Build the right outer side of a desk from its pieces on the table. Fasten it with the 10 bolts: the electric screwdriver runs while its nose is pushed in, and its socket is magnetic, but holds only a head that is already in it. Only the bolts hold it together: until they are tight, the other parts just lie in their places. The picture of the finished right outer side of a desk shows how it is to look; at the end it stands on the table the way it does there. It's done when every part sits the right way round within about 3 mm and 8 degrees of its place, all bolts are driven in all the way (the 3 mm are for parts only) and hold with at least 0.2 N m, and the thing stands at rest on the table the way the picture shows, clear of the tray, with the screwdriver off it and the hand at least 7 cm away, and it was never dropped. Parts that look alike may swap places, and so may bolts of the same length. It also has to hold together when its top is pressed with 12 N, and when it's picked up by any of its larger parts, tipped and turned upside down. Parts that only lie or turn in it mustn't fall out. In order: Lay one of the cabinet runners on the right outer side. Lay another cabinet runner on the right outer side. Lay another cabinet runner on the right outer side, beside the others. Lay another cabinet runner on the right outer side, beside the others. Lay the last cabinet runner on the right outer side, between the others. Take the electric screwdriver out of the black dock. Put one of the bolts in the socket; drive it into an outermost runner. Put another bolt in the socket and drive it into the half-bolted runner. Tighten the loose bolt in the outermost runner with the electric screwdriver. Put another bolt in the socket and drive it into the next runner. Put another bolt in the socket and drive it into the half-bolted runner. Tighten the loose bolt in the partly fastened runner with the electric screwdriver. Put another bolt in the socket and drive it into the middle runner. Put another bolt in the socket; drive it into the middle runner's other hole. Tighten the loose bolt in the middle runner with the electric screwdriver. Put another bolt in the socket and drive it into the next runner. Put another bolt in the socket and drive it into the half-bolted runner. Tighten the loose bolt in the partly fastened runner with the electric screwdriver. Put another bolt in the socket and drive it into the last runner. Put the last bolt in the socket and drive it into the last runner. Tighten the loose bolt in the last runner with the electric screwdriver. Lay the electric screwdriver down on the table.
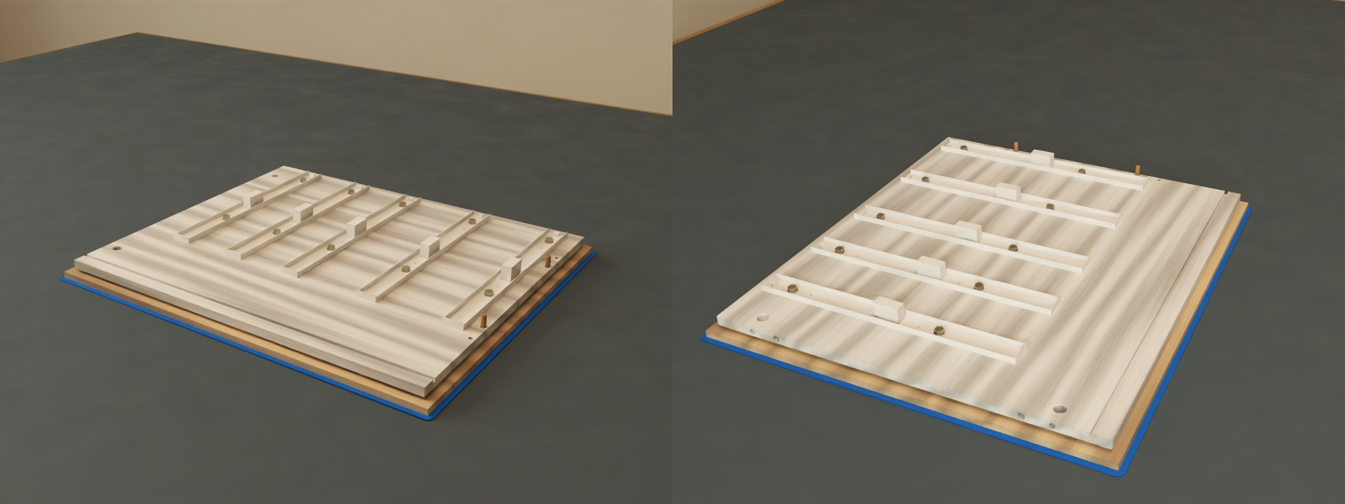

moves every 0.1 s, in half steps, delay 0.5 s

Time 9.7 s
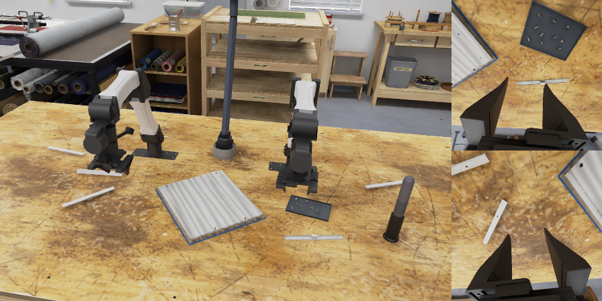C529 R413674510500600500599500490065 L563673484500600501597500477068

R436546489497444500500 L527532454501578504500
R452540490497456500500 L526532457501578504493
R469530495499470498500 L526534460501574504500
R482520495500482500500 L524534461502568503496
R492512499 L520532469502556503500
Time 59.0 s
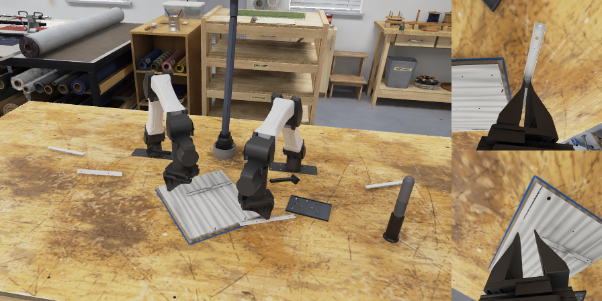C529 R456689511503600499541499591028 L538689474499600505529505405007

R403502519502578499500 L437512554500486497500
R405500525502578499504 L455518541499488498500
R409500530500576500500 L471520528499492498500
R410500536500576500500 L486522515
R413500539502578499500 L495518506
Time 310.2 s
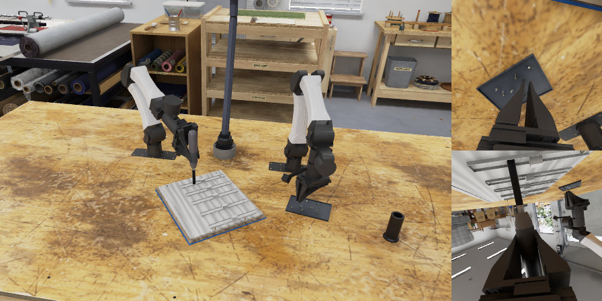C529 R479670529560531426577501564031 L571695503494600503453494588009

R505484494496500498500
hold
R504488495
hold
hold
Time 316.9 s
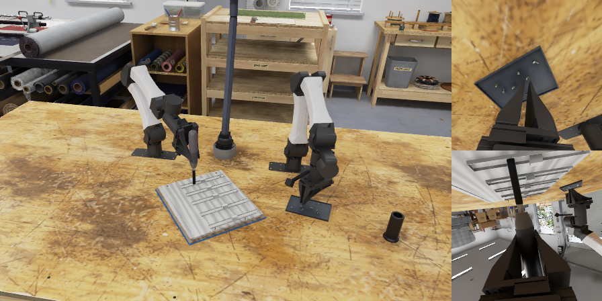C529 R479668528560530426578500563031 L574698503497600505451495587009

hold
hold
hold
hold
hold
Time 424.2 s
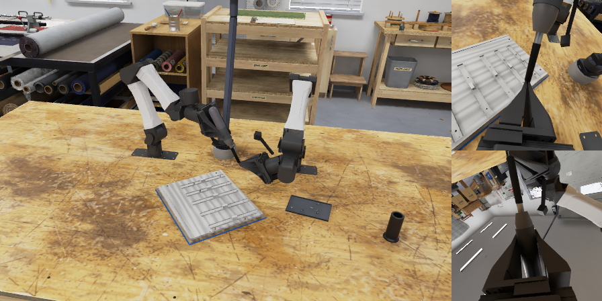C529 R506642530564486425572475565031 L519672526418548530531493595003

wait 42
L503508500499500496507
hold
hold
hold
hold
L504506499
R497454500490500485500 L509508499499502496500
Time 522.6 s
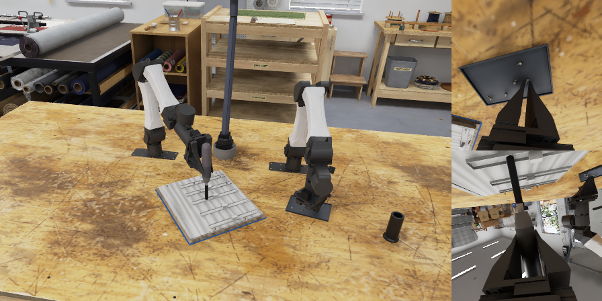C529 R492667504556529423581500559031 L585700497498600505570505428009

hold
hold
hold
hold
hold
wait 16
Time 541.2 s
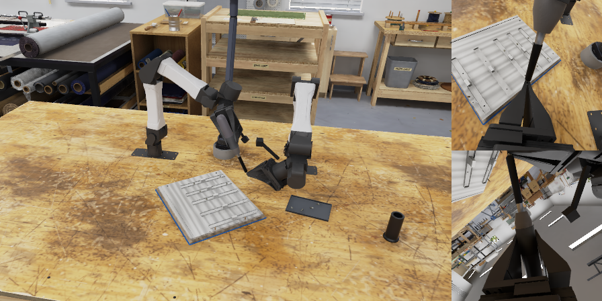C529 R511646516506515401590456498031 L525674514427562529531493595003

R508476504473460499500
R506474505472460498500
R506476505473460499500
R505476507473460499500
R505476507474460501500
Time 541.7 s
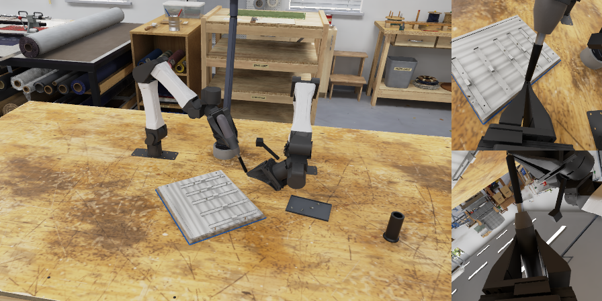C529 R512645517537499407586464535031 L525674514427562529532493595003

R505476507472460502500
R503478505471462501500
R502478506474466501500
R501478504488488496500 L497490502
R500480503503514491500 L495488503
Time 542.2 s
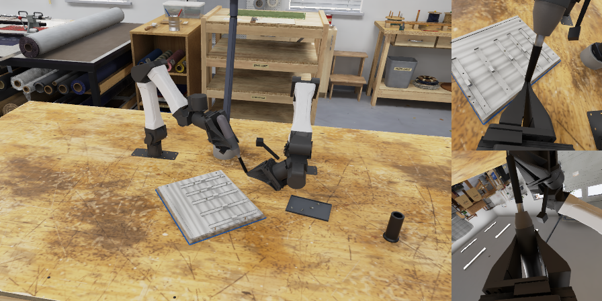C529 R513645518564487424572476565031 L525674514427562529532493595002

R499480498512532486500
R500480497517536486500
R500480497517536486500
R500480497516534484500
R499472498504520485500 L496494501
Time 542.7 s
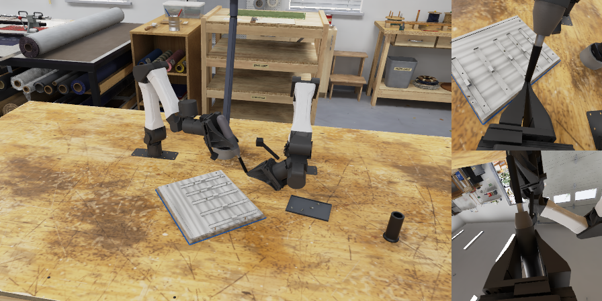C529 R514644519582482445554490584031 L525674514427562529531492595002

R499462498494504487500 L498498501501500502500
R502454499488496486500 L500504500499500498500
R502448499486496483500 L503508500498500497500
R500446500 L504508499
hold
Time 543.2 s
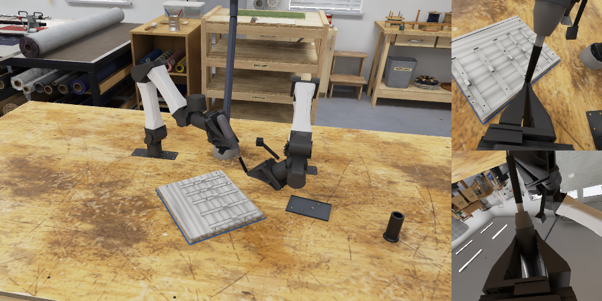C529 R513645518562488422574475563031 L525674514427562529532493595003

hold
hold
hold
hold
hold
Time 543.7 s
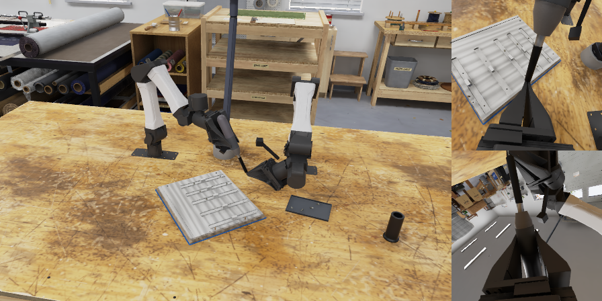C529 R513644517561488422575475562031 L525675514427562528531493595002

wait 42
L503506500500502497508
hold
hold
hold
L507504500
R502454499490500485500 L512510496
R503456498490498490500 L515514497499500498500
R507466495494496499500 L517518496
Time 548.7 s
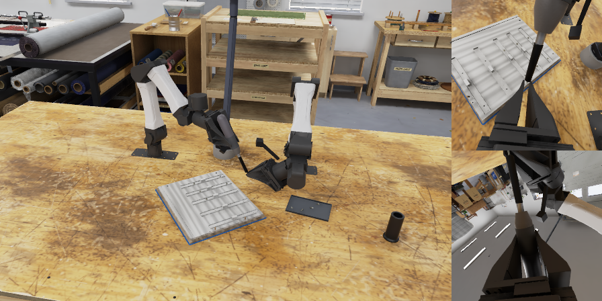C529 R513644517561487422575475562031 L525675514427562529531493595010

R510478493497494509500 L517520496
R515490490501492519500 L514520495
R518496487504488527500 L510518498
R521502485506486530500 L507514500
R523506481508484533500
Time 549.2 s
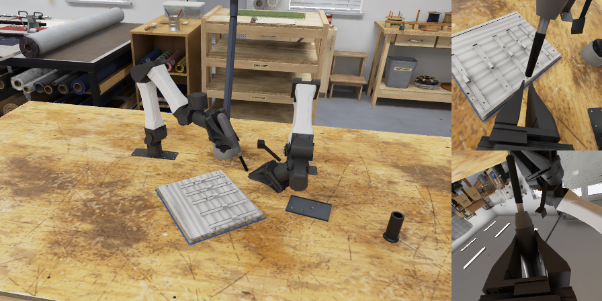C529 R513643517561487422574476562031 L527676514428563529531493595010

R525510480508482533500
R525512483509482530500
R526514484509484523500 L502502499
R523514484507486517500
R521512485502488510500
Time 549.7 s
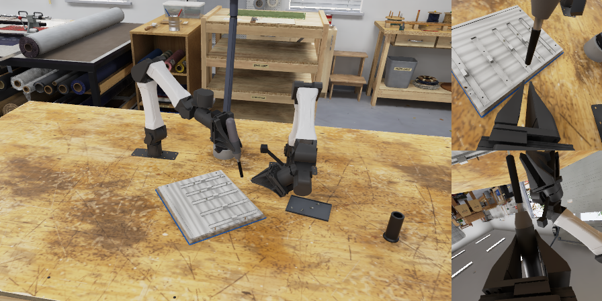C529 R516649515568512428573489567031 L530680513428563529531493595010

R519508489500492503500
R516502491496496498500
R513494491
R512486489
hold
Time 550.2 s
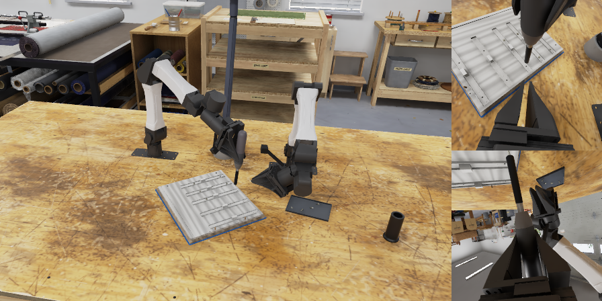C529 R520659513570540441565499576031 L530680513428563529531493595010

hold
hold
hold
hold
hold
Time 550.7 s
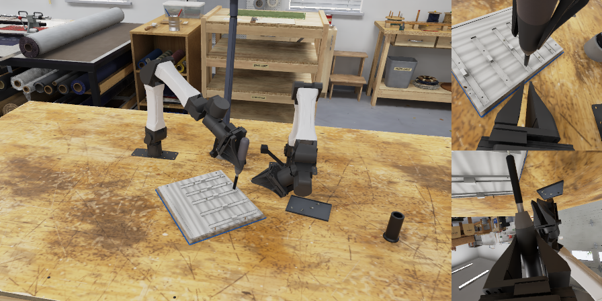C529 R521664513570544444563499578031 L530680513428563529531493595010

hold
hold
hold
hold
hold
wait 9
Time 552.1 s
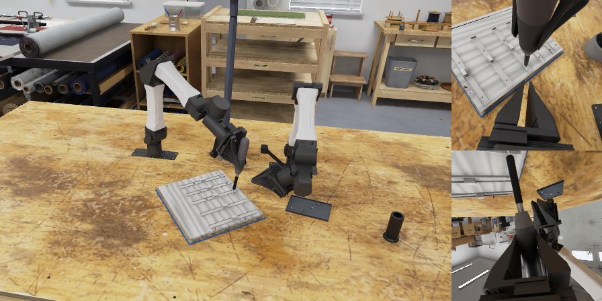C529 R521664513570544444563499578031 L530680513428563529531493595010

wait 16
R513474491
R514476492
R514480492
R514480492
R513478494
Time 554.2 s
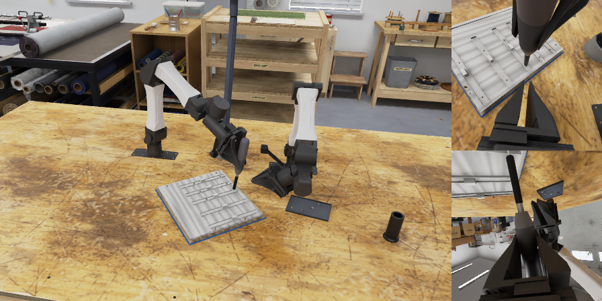C529 R521664513570544444563499578031 L530680513428563529531493595010

R511476492
R512478489
R510476490
hold
R509478491
R509482491493502493500
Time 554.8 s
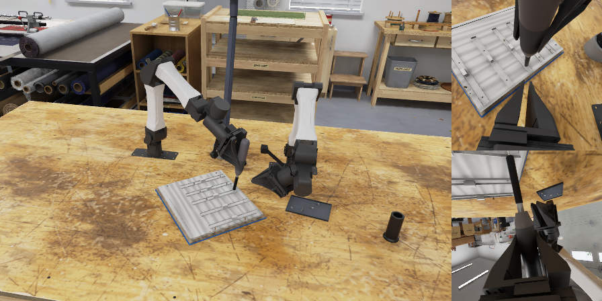C529 R521665514570544444563500578031 L530680513428563529531493595010

R509482491
R509480489
R512480489494500492500
R512480489
R512480489
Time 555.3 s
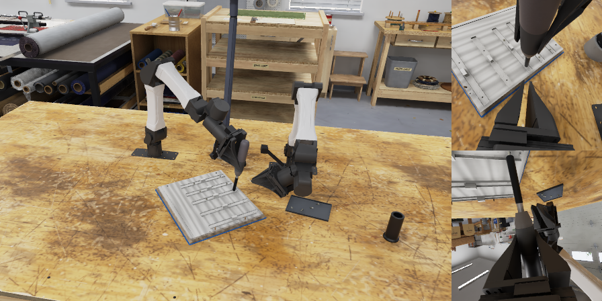C529 R521666514570545444563500578031 L530680513428563529531493595010

R511478492491500491500
R502474499486500483500
R489472505478502476500
R483474514476500473500
R480478514477500474500
R490482510483500480500
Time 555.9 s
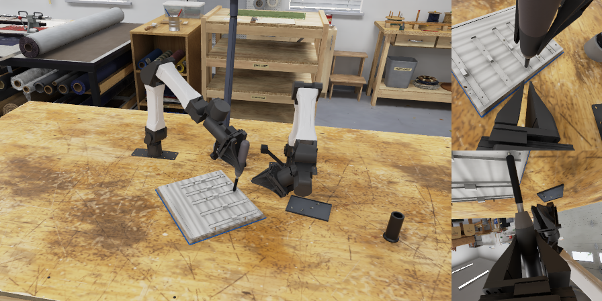C529 R521667514569545444563500577031 L530680513428563529531493595010

hold
hold
hold
hold
hold
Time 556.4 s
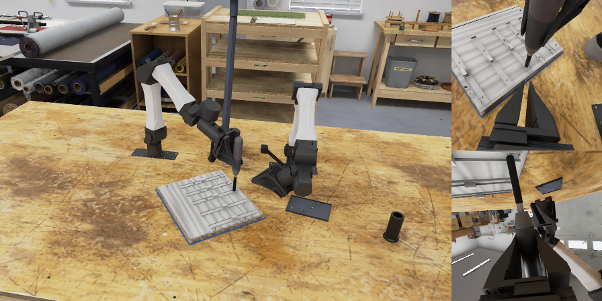C529 R517666517574531440563500577031 L530680513428563529531493595010

hold
hold
hold
hold
hold
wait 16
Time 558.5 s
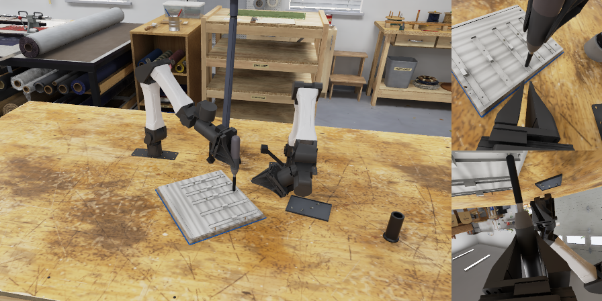C529 R517666517574527439564500577031 L530680513428563529531493595010

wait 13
R503490498498500497500
R501504502501500502500
R495522506506500508500
R486544512512500514500
R479566519517500520500
R472584527523500526500
R467590530525502529500
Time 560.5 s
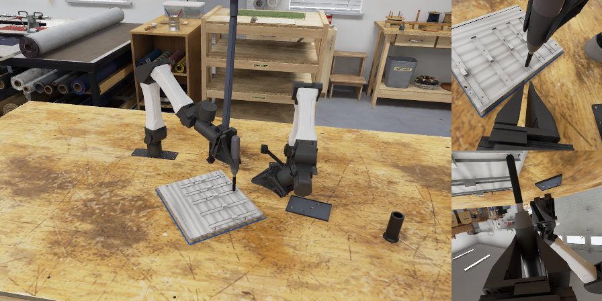C529 R517666518574527439563500577031 L530680513428563529531493595010

R467588530
hold
hold
hold
hold
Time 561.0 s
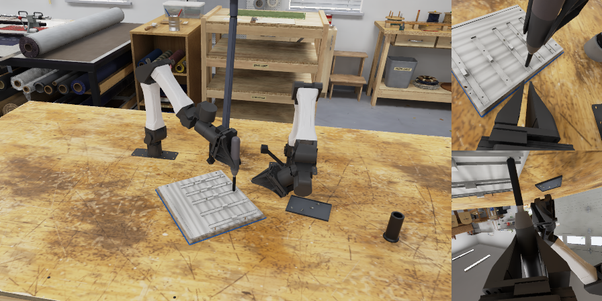C529 R517668518574529440563500578031 L530680513428563529531493595010

hold
hold
hold
hold
hold
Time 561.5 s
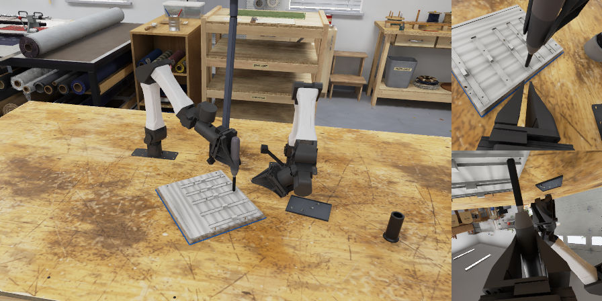C529 R517668518574529439564500577031 L530680513428563529531493595010

hold
hold
hold
hold
hold
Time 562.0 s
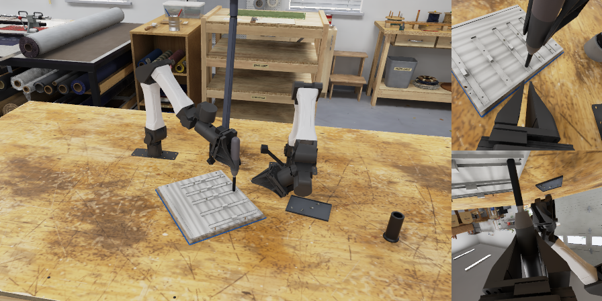C529 R517668518574529439564500577031 L530680513428563529531493595010

hold
hold
hold
hold
hold
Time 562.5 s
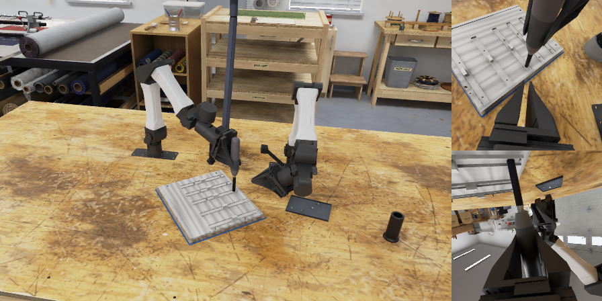C529 R517668518574529439564500577031 L530680513428563529531493595010

hold
hold
hold
hold
hold
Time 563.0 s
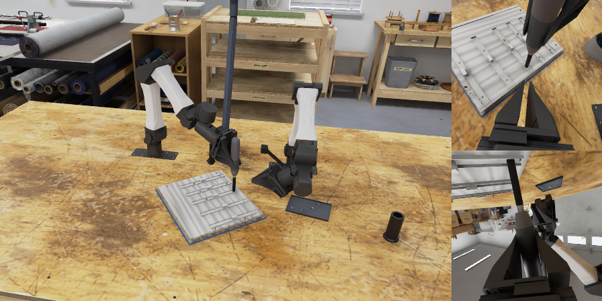C529 R517668518574529439564500577031 L530680513428563529531493595010

R472568522522502524500
R483542514515502514500
R493516505506502505500
R498494497500502500500
R503484493498502497500
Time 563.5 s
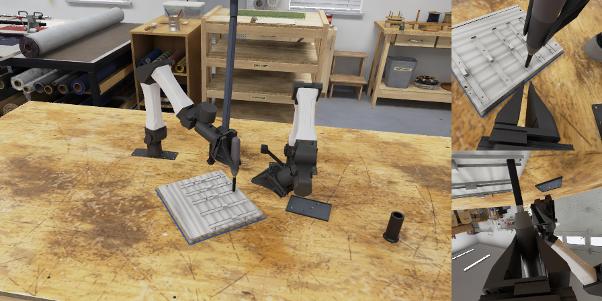C529 R517668518574529439563501578031 L530680513428563529531493595010

R504486495498500497500
hold
hold
hold
hold
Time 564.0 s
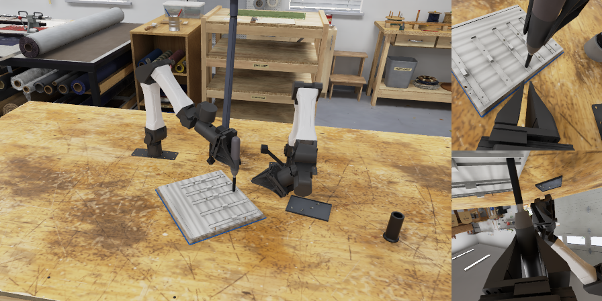C529 R517667518574527439563500577031 L530680513428563529531493595010

hold
hold
hold
hold
hold
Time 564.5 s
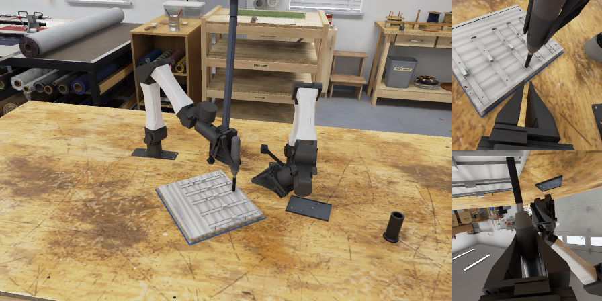C529 R517666518574528439564500577031 L530680513428563529531493595010

hold
hold
hold
hold
hold
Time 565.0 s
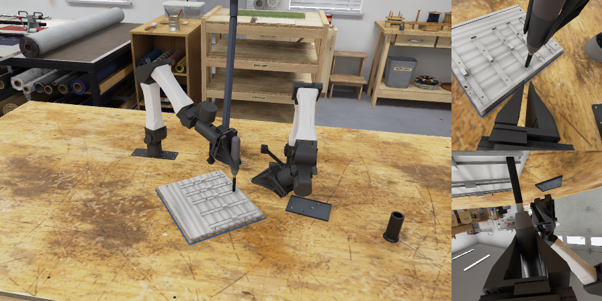C529 R517666518574528439564500577031 L530680513428563529531493595010

hold
hold
hold
hold
hold
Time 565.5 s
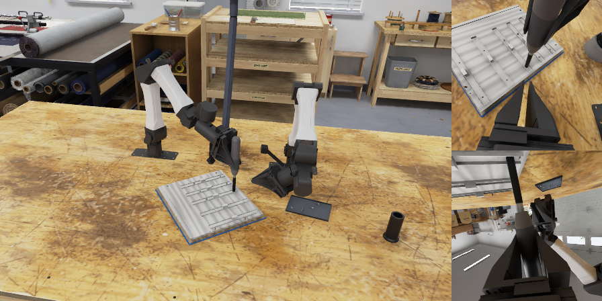C529 R517666518574528439564500577031 L530680513428563529531493595010

hold
hold
hold
hold
hold
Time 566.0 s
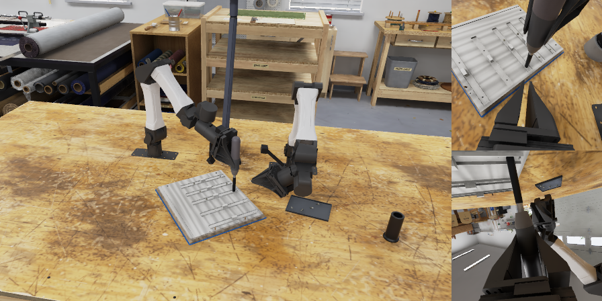C529 R517666518574528439564500577031 L530680513428563529531493595010

hold
hold
hold
hold
hold
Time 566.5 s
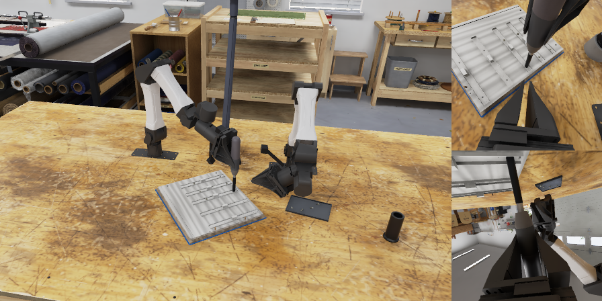C529 R517666518574528439564500577031 L530680513428563529531493595010

hold
hold
hold
hold
hold
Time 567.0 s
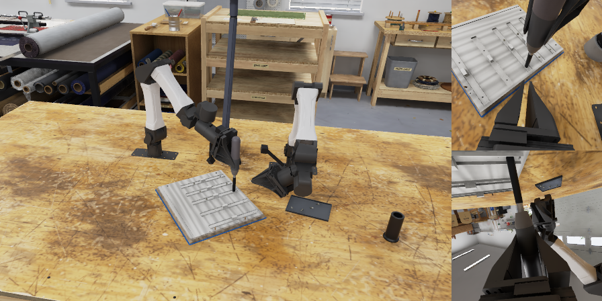C529 R517666518574528439564500577031 L530680513428563529531493595010

hold
hold
hold
hold
hold
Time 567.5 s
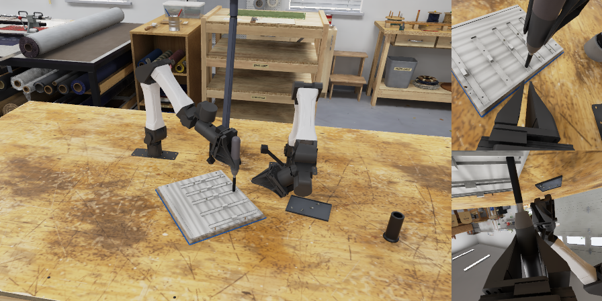C529 R517666518574528439564500577031 L530680513428563529531493595010

R505480494497500495500 L496502498
R509464491491500491500 L485500493
R510452490490500490500 L472500485
R509446489 L457500477
R510442490 L441500468
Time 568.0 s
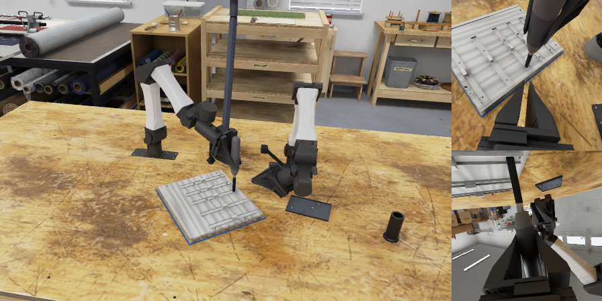C529 R517666518574528439564500577031 L530680513428563529531493595010

R510442493 L427500458499500498500
R507444493 L421502457
R501450492490502490500 L425500459500502500500
R490456490489504488500 L439500469
R476458487488508486500 L455500478501500502500
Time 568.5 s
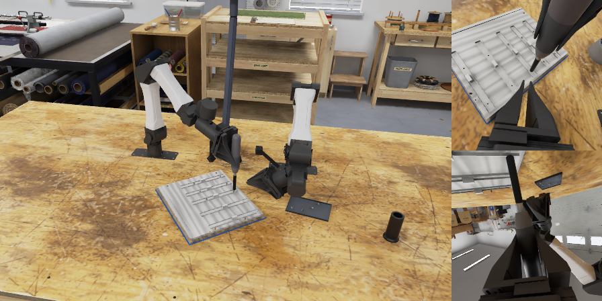C529 R517663517574527439564500577031 L524680510428563529532493595010

R456458482483514483500 L472502488
R437458480477518477500 L485500493
R421462477472522473500
R412470479471524472500
R415476479469522473500
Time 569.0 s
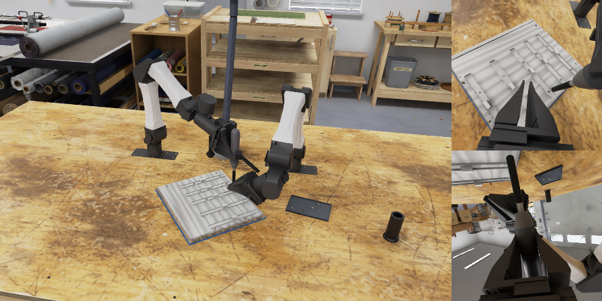C529 R515659517573526437565500576031 L508680501429564529533493594010

R430482483471518476500
R446486486475512481500
R466488490480506485500
R483486493484504487500
R494484495
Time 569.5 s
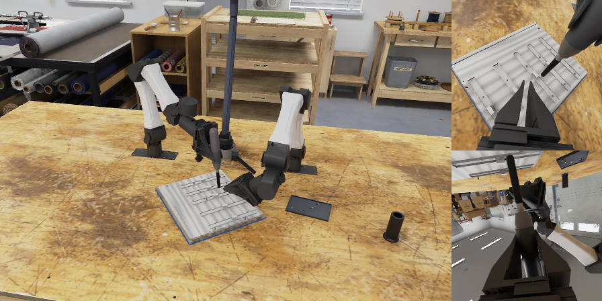C529 R497658514565511424576501565031 L505680500429564529532493594010

R499478496
R502470496487498492500
R504466495
hold
hold
